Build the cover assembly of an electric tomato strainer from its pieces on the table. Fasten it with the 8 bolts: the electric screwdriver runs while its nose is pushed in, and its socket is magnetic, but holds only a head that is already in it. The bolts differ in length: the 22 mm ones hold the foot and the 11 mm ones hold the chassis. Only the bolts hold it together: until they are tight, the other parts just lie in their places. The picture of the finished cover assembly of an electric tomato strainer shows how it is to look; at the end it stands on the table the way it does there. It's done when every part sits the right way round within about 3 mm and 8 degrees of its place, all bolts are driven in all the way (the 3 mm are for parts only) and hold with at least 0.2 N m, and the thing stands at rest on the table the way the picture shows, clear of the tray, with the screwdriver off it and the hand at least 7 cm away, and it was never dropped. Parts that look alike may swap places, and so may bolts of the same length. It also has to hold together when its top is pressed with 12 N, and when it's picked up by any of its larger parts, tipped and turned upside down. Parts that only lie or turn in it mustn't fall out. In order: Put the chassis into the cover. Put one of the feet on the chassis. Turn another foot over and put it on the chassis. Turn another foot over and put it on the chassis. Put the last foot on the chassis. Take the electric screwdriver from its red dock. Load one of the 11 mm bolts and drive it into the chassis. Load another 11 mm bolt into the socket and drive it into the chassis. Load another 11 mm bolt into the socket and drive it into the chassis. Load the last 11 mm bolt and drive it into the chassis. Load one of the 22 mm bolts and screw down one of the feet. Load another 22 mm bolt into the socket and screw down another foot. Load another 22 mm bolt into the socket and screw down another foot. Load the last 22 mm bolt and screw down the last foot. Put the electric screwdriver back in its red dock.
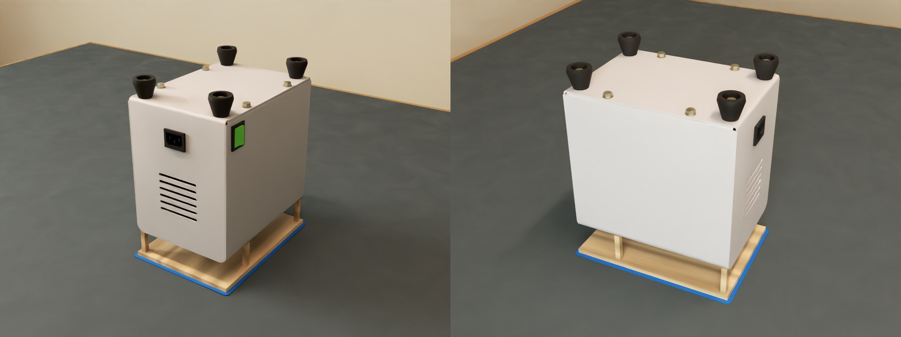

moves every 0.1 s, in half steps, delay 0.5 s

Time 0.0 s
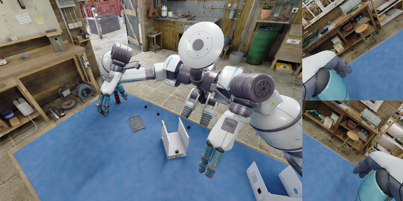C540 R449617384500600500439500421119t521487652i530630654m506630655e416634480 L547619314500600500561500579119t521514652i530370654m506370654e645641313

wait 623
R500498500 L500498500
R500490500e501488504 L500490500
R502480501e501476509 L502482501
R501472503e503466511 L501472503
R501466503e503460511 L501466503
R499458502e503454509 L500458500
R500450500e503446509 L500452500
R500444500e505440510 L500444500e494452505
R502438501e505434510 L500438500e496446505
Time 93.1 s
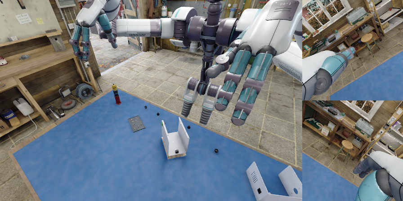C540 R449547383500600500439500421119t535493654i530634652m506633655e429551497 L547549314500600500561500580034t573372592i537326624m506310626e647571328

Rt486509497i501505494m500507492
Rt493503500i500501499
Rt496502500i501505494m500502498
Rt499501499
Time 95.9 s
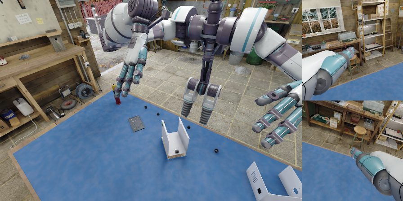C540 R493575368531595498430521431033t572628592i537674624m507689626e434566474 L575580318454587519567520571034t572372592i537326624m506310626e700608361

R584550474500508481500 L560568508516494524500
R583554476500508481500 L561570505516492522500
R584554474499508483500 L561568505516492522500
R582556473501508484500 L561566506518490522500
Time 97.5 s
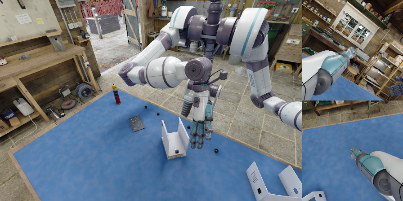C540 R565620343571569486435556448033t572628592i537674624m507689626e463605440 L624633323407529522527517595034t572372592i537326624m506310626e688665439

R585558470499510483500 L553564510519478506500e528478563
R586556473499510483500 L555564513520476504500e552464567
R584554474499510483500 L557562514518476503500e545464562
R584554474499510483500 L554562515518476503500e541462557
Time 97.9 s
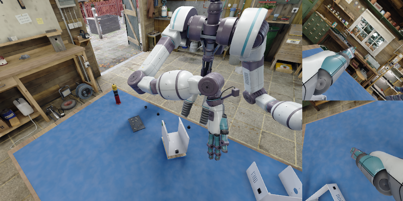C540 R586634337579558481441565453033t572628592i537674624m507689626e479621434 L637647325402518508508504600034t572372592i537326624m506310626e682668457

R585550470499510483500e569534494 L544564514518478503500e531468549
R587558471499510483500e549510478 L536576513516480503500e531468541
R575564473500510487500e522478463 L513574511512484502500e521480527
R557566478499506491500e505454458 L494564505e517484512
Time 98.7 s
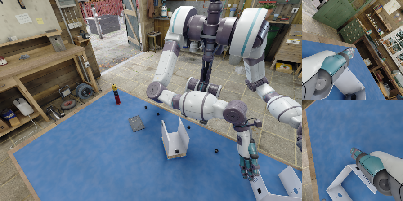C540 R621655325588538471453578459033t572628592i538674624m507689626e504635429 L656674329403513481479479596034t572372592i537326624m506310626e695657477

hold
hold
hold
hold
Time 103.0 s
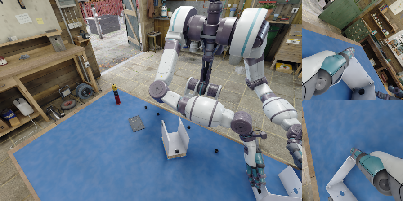C540 R633668322588536470454579460033t572628592i538674624m507689626e510629421 L650684331403514479476478595034t572372592i537326624m506310626e695656480

R524500497i499500499 L477498501i500502500e516492488
R519502500i500496504 Li501505504m500504504
Ri500495504m500496504 L483500501501510503500i501504503m500505506
Rm500496505 Lm500506507
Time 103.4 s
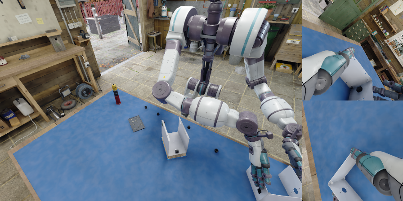C540 R637668321587537469452578460036t572628592i538678619m507690625e514629420 L647685331404514477474478594037t572372592i538321618m507309624e697654482

Ri500496502 Li501508508m500505507
Ri500497501m500496505 Li501508509m500506508
Rm500494507 Li501509510m499507509
R512498502i500495504m500493508 L487500502i501507509m499508510
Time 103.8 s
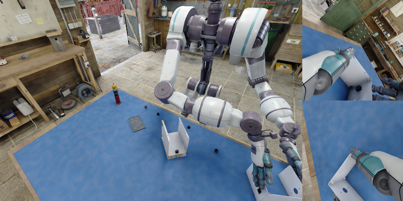C540 R638669321586539467450578462038t572628592i537680616m506692622e515629419 L645684331404514475472478594040t572372592i537318613m506306620e699653482

R514498502i500495506 L480500504i501507509m499509510
R516498503i500495507m500493509 L477502505i501507510m499509511
Ri500494508 L478502504i501509511m499510511
Ri500494509m500492510 L480500502i500510512m499512513
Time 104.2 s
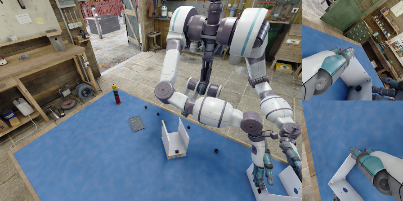C540 R639669321586539467451578461039t572628592i538680613m506693621e516629419 L645684331404514475472478593039t572372592i538319613m507306620e699653482

Ri500493509m500490512 Li500511512m499514515
Ri500493510m500489513 Li500511513
Rm500489513 Lm499513514
Ri500492510m500489513 Li500511513m499514514
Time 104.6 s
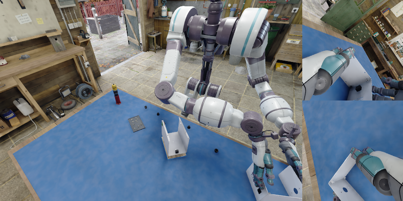C540 R639669321586539467450578462039t572628592i538681612m506694620e516629419 L645685332405515474471478593040t572372592i538318613m507306620e698653482

Rm500489513 Li501511512m499514515
Ri500492510m500489512 Li501512513m499514515
Ri500491510m500489512
Ri500491511m500489512 Li501512512m500514515
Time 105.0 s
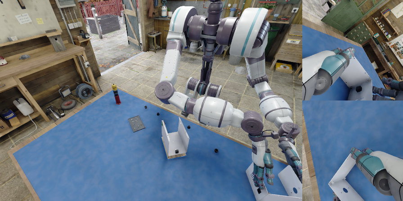C540 R639669321586540467449577462038t572628592i538681614m506693622e516629419 L645684331405515473470478593038t572372592i538320615m506308622e698653483

Ri500489512m500488512 Li501512512
R520496502i500489512m500488513 Li501512512m500514514
Ri500488513m500487513
Rm500486514 Li501511512
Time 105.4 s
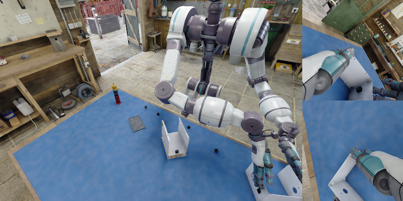C540 R638669321585540466449577462038t572628592i538680616m506692623e516628418 L645684331405515472470478593037t572372592i538321617m506309624e698653483

Rm501485514 Li501511512m500514513
Ri500488512
Rm501486514 Li501512512
Ri500488512m501486514 Li501511511
Rm501486514 Lm500513513
Li501511511
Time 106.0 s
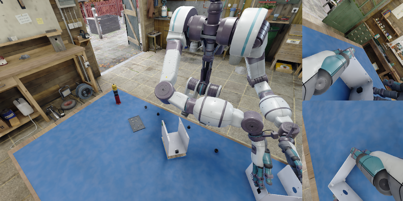C540 R638669320585541466448577463036t572628592i537678618m506690625e516628418 L645684331405515472469478593035t572372592i538322619m506310626e698653483

hold
hold
hold
Li501512512
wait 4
Ri501488512 Lm501512513
hold
hold
Rm501486514 Lm500513512
hold
hold
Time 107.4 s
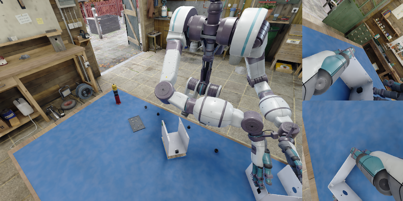C540 R638669320584541466448577463035t572628592i537677619m506690625e516628418 L645685331405515472469478593035t572372592i538323619m506311626e698653483

Li500512511m500512512
hold
hold
Li500513512m500512512
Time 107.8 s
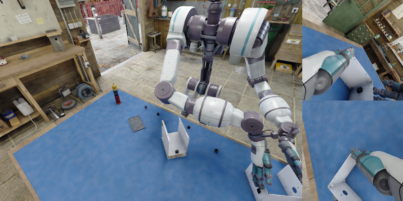C540 R638669320584541466448577463035t572628592i538677619m506690626e516628418 L645685331405515472469478592035t572372592i538323619m506311626e698653483

Li500513513
Li500514513
Li500512513
Ri500488513 Li500514514
hold
R524478503 L476484503501518503500i500513513
R520456502498492487500 L476460503501520503500
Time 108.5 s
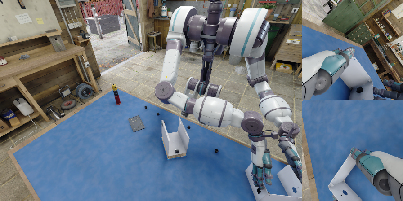C540 R638669320584541466448577463035t572628592i538677619m506690626e516628418 L645685331405515472469478593035t572372592i538323619m506310626e698653483

R510450503498500487500i500487513 L466456500501528504500
R496464507498512487500i500487513m502487514 L455470496501540504500
R483480507498522487500 L446482491499550504500m502511511
R478490504495526488500i500487512e482506511 L441490488499556502500i502514513m503511511
R477494501495528488500m502485514e481500507 L440494490499556502500
R477492499496528486500m502484515 L439496494499556502500i503514513
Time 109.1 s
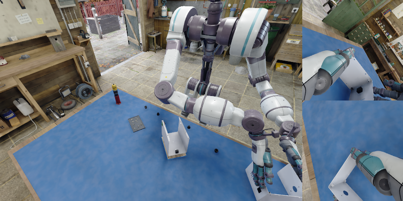C540 R637664320584541464447577464035t572628592i538677620m506689626e515626418 L645680331405515474471477593035t572372592i536323619m505311626e703650482

R479494502494528486500i500489510m501485515e500524519 L439498495499558502500
R478492497492530487500m501487512e494502505 L439496495501558503500i503514514
R477492493491528489500m501488512e494494500 L439498494501556503500
R478498489493526489500m501488512 L443502495501554503500i502514515m502511512
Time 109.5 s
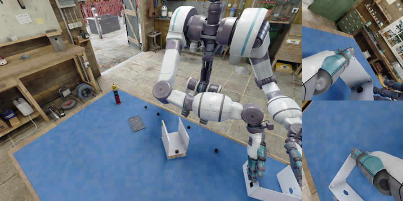C540 R627661321573541445439576477035t572628592i538677620m506690626e511627419 L638677330401515497494477597035t572372592i536323619m505311626e708650467

R487508488491518489500m501486514 L452510500499546502500
R497520489491508489500 L464522508499536502500i502515515
R505516491m501485515 L475522513499528502500m502511511
R512502489488494490500
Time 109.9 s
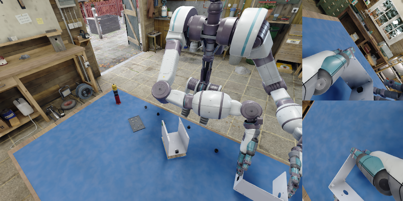C540 R617661321554541427436577495035t572628592i537677619m506690625e511627419 L629676327404514525521476595035t572372592i537322619m506310626e711650447

Ri501487513
Rm502485515 Li502513513m501511511
Rm502484515
R514494488i501487514
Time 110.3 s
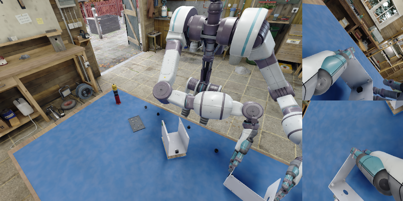C540 R611664321542542420436577507036t572628592i537678618m506691625e513630421 L624679325410515540536476590036t572372592i538322619m507310625e709651437

Rm501484515 Li502513512
hold
hold
Ri500488512 Li502514513
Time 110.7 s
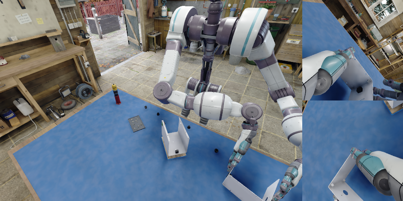C540 R611665321541542419437577508036t572628592i538678618m506690625e514631421 L624680325410515541538477590035t572372592i538322619m507311626e709651435

Li502514514
hold
Ri500489511
Li502515514
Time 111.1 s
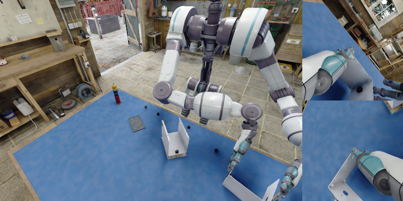C540 R611665321541542419437577508035t572628592i538677620m506689626e514631421 L624680325410515541537476590035t572372592i538322619m506310626e709651435

hold
Ri500488511
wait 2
Li501515514
Ri500488512
Li501515515
Lm501511511
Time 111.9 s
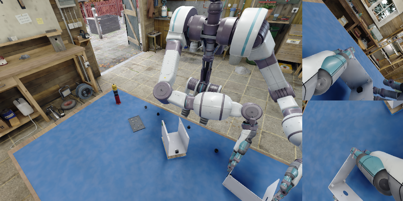C540 R611665321541542419437577508035t572628592i537677619m506689626e514631421 L624680325410515541537476590035t572372592i538323619m507310626e709651435

Ri501488512m501485515
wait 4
Ri501488513
Lm500511510
Ri501487513
Ri501487513
Ri501488512 Li502515514m501512512
Ri501487513
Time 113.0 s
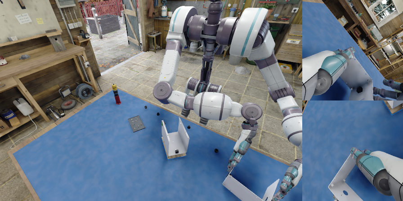C540 R611665321541542419437577508035t572628592i537678619m506690625e514631421 L624680325410515541537477590035t572372592i538323619m506311626e709651435

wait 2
Lm502511512
Rm502484516
Lm502510511
Li502514514
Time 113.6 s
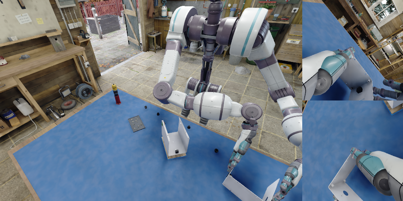C540 R611665321541542419437577508035t572628592i538678619m506690626e514631421 L624680325410515541537477590035t572372592i537323620m506311626e709651435

Rm501485515
R516494488m501485514 L481504519m501510510
R516502488488492492500i500487512 L479510519501520504500
R514510488485492493500e492504506 L479516519501522504500i502514514
R515512486m501485515 L480518517
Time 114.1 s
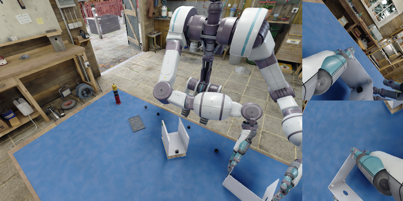C540 R611665321541542419437577508035t572628592i538677619m507690626e514631421 L624680325410515541537477590035t572372592i537322619m506310626e709651436

R517508486e489496501 L480516517499520504500
R518506489488492492500 L479514519i503515514
R516502488i500487513m501484515 L481510519m501512512
L482506517m501512512
R517496486488490490500i499487513m500484515 L482504517i501516515
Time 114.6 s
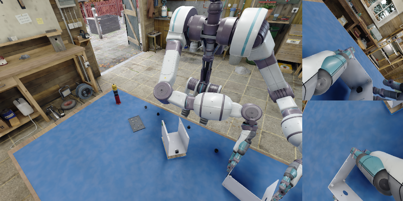C540 R610667321540541418436576507035t572628592i538677619m507690625e514631421 L624682325411515542538477589036t572372592i537322619m506310625e708652435

L482502517503520503500
Rm499485514 Li500516515
Ri498487513 L481502519
Lm499512512
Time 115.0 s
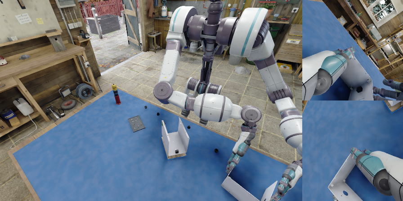C540 R611669321539541418435576508035t572628592i539677619m507689626e514630421 L623685325410515542538478590036t572372592i539322618m507310625e706653435

Li499516516
Rm499485514
Lm499512512
Li499517516m499512512
Ri498487513
Li499517516m499513512
Li499517516
Lm499512512
Li499517516m499513513
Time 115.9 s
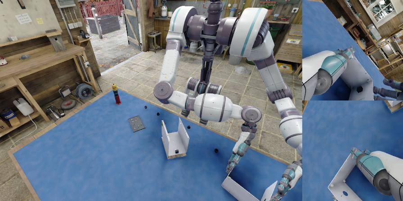C540 R611670321539542418435576508035t572628592i538677619m506689626e514630420 L624685325410515542538479590035t572372592i538322619m507310625e706653435

Lm499512513
Li498518516m499513513
Rm499486515
hold
R516496488
Rm500485514 Li499517516m499512512
Rm500484515
Rm500485514 Lm500512512
Rm499486513
Li499518517
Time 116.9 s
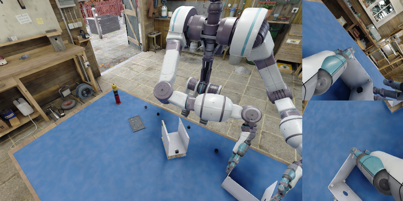C540 R611669321539542418435576508035t572628592i538677619m506690626e514630420 L624685325410515542538479590035t572372592i537323619m506311626e706653435

hold
Ri498488512
Rm500487513
Lm500512512
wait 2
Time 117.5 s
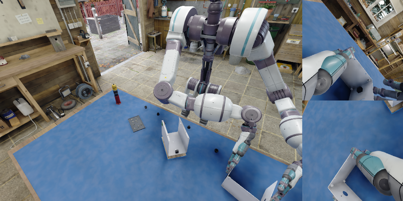C540 R611669321539542418435576507035t572628592i538677619m506690626e514630420 L624685325410515542538479590035t572372592i537323619m506311626e706653435

Ri499487512
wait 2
Lm500511512
Ri498487513
hold
Lm501511511
Li499518518m501512512
L481504519
R513496492e483502507 L483504514
R509496497 L486504510i499520518
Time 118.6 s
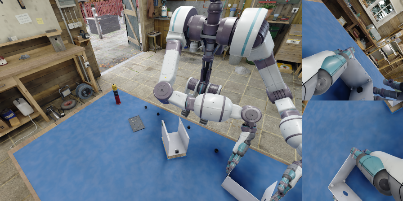C540 R611669321539541418435576507035t572628592i538677619m506690625e514630420 L624685325410515542538479590035t572372592i537322619m506310626e706653435

R506496500 L488504505i499520518m500510510
R503496503 L491504503i499520517
R503496503i499489511 L492504504i499517514
R503496503i499491509m500490510 L495502503i498516513
R501496504m500491508 L497502501i498514511
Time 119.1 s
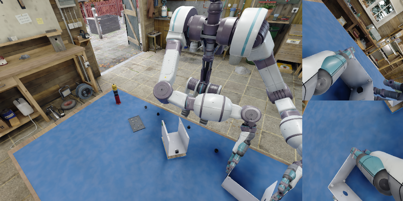C540 R610669322540541418435576507034t572628592i538676620m506689627e513629420 L624685324410515542539479590034t572372592i538324622m507312628e706653434

R496496507e476498511 L503502497i498512509m500501501
R489496513i499493507 L507502490i498510508m500499499
R485494521 L512500483i498506505m500498497
R488498517i500498502m501495504e474498511 L511500487m500494493
